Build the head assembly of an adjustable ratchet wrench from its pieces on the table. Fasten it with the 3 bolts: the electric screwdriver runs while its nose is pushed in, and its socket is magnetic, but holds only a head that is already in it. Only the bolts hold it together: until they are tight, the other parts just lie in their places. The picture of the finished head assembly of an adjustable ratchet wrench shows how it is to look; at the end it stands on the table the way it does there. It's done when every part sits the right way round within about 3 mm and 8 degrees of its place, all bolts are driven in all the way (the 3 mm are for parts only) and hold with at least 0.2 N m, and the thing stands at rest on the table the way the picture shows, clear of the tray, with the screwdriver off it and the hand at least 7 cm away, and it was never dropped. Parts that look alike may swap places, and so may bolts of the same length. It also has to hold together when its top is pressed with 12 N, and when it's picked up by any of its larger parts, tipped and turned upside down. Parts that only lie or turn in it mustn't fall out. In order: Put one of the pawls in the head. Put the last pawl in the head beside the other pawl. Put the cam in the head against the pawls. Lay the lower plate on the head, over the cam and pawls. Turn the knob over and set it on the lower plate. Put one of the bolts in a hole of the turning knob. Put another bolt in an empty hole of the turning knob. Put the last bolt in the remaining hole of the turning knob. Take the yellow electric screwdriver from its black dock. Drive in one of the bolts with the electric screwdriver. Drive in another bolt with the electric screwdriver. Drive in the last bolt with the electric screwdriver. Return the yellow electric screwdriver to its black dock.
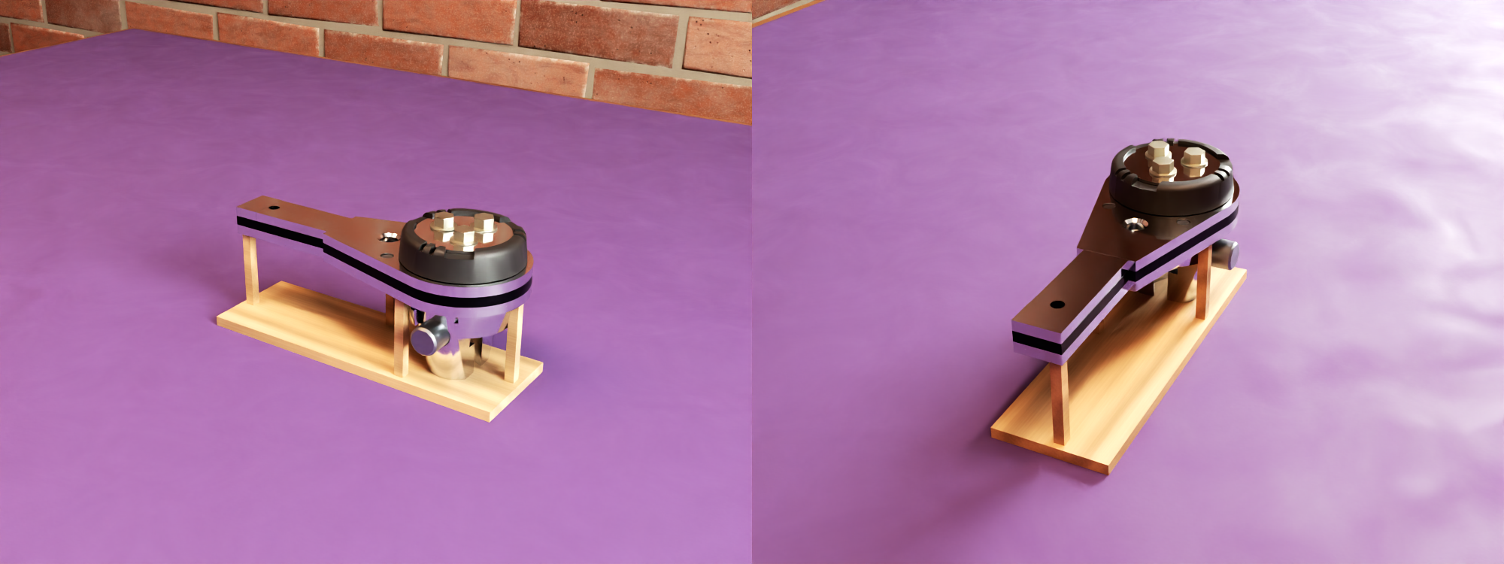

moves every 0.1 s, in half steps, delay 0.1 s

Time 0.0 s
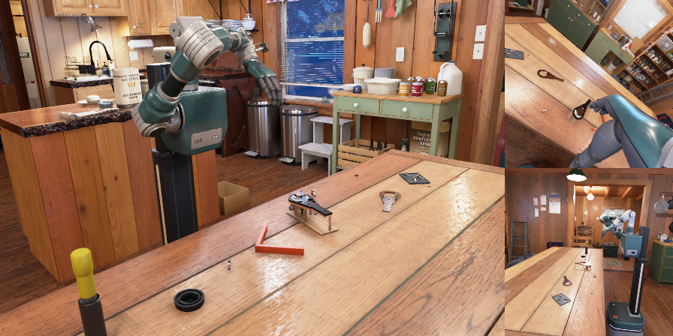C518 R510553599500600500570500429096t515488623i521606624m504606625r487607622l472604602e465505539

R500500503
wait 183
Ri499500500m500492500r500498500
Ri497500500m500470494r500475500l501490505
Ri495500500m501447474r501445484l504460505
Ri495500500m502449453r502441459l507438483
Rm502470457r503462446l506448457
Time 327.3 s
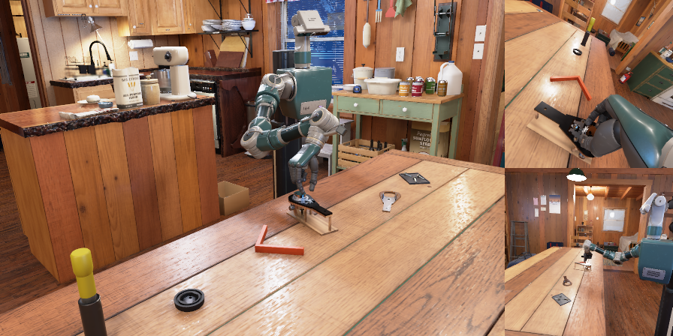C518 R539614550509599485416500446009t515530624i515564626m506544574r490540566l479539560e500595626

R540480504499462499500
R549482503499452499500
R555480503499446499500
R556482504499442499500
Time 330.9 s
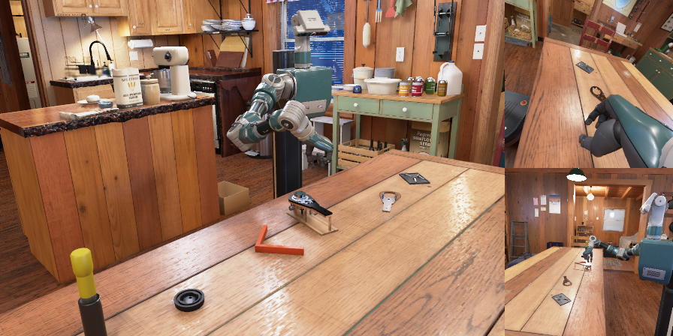C518 R551606582496597524598500519009t515530624i515564626m506544574r490540566l479539560e488587626

B502484509
B504476513
R499500501 B505469518
B506464521
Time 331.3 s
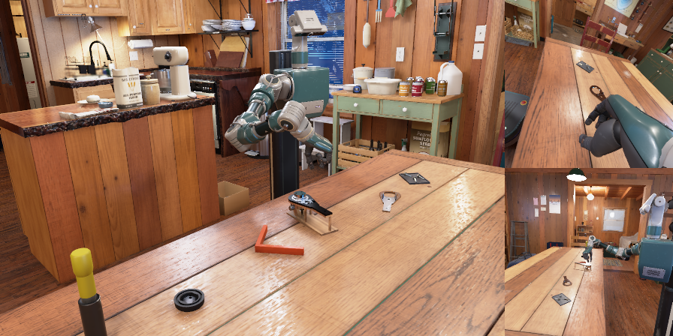C518 R549606578495597524597500522009t515530624i515564626m506544574r490540566l479539560e484587618

B506459524
B507455526
B507452528
B508450529
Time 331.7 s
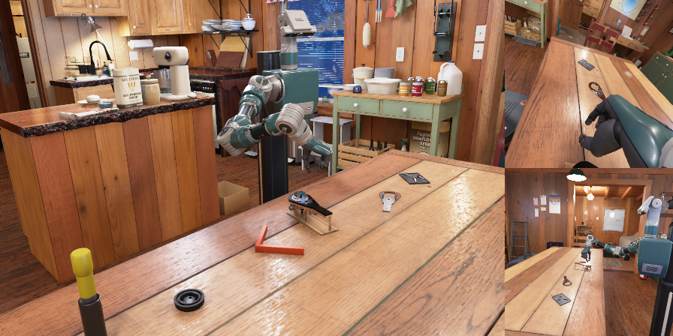C518 R545606568493597523596500529009t515530624i515564626m506544574r490540566l479539560e477587602

B508449530
B508449530
B508450529
B508452527
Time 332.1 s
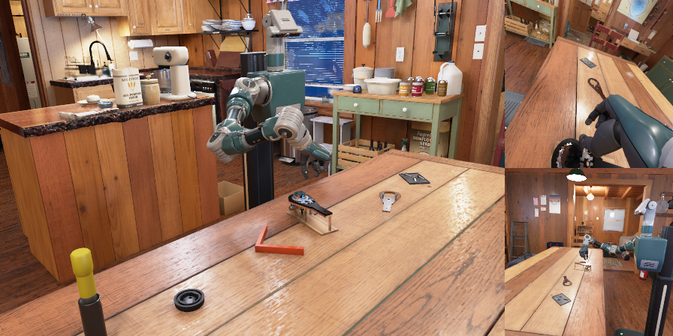C518 R542606555491597523593500538009t515530624i515564626m506544574r490540566l479539560e471587583

B507456525
B506461523
B505466521
B504471517
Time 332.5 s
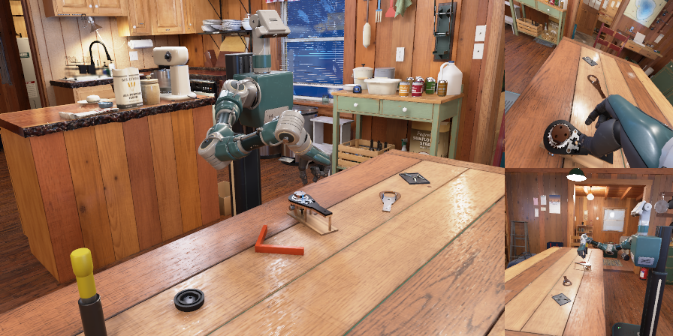C518 R540606544489597522589500545009t515530624i515564626m506544574r490540566l479539560e467587568

B503478513
B502485508
B501493504
hold
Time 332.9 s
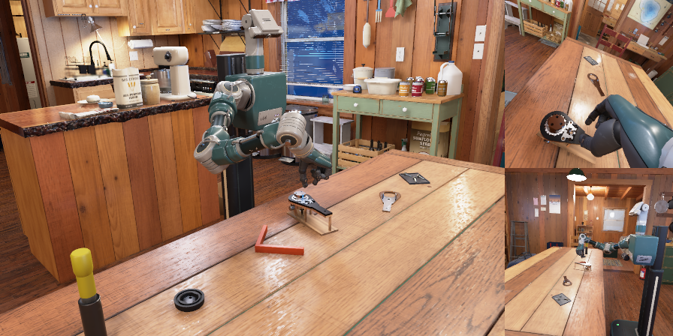C518 R539606539489597521588500548009t515530624i515564626m506544574r490540566l479539560e466587562

hold
hold
hold
hold
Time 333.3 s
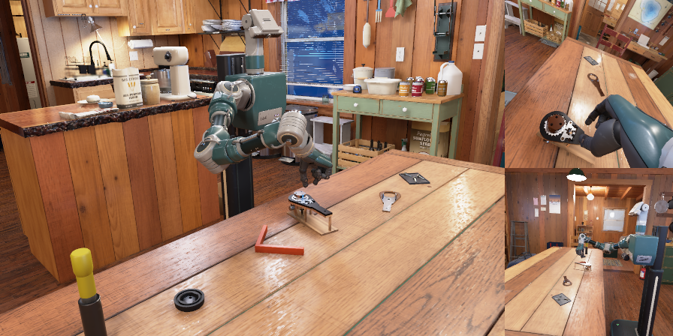C518 R540606539489597521588500548009t515530624i515564626m506544574r490540566l479539560e466587562

hold
hold
hold
hold
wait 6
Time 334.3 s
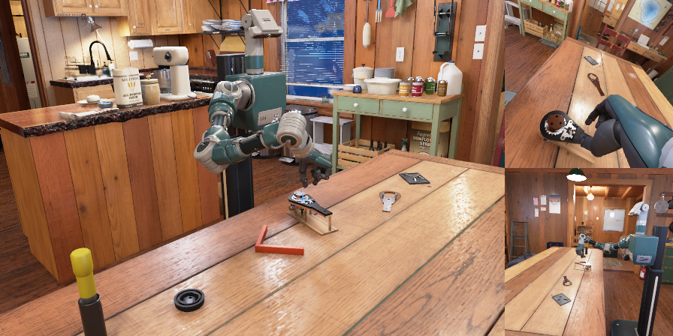C518 R539606539489597521588500548009t515530624i515564626m506544574r490540566l479539560e466587562

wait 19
Rt500501500i500498500
R500502506t500504499i500496499
R501508507t500510497i501490497m500500498r500500498l500500498
R500518511t501516495i502485495m500500497r500500497l501500497
R500528517m500500497r500500497
R499534520t501507498m500500497r500500497l501501497
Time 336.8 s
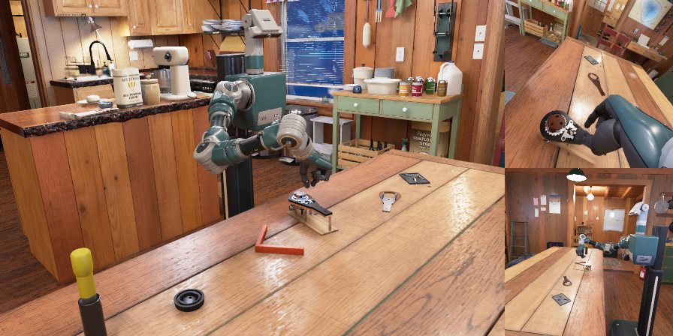C518 R539609540489597521588500548000t516541621i517553622m506544572r490540564l479539558e465589563

R499536520t499491503i498509503m500500502r500500502l500500502
R498532516m500500502r500500502l500500502
R500522511r500501503
R501510507m500500502r500500502l500500501
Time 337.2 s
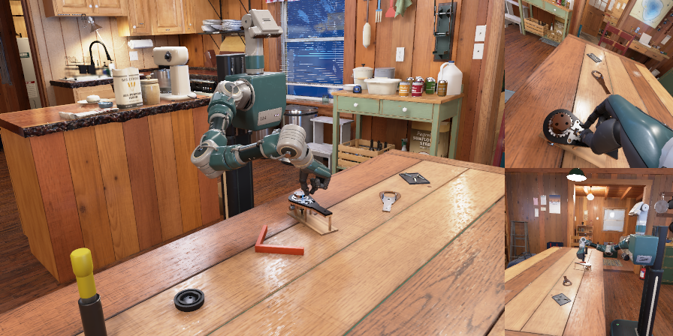C518 R539616544489597521588500548003t515534624i516560625m506544573r490540564l479539558e462593565

Ri500501500m500500501
hold
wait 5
R499500501
R500502503
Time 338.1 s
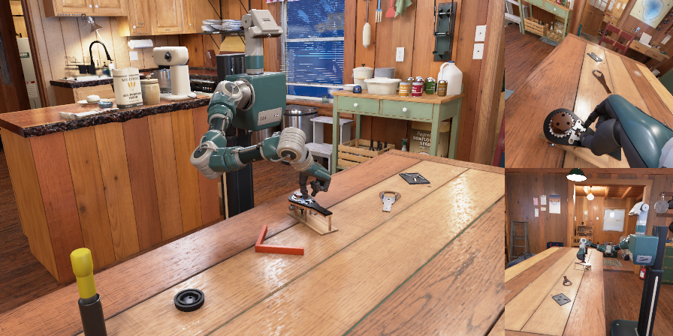C518 R539617544489597521588500548005t515532624i516561625m506544574r490540566l479539559e462593565

R500504503
R501506504
R500510503
R500510503499498501500
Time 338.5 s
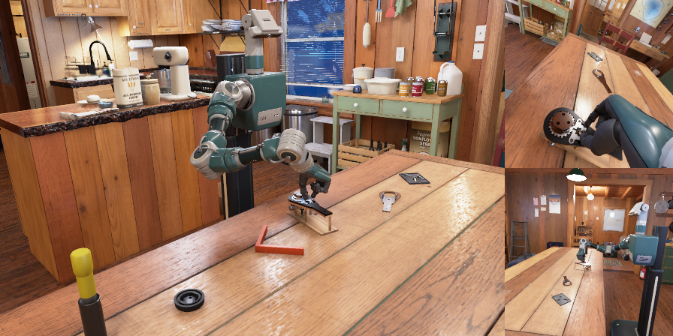C518 R539619544489597521588500548005t515532624i516561625m506544574r490540566l479539559e462594565

R501506501
R501502501
R501502501
R501502501
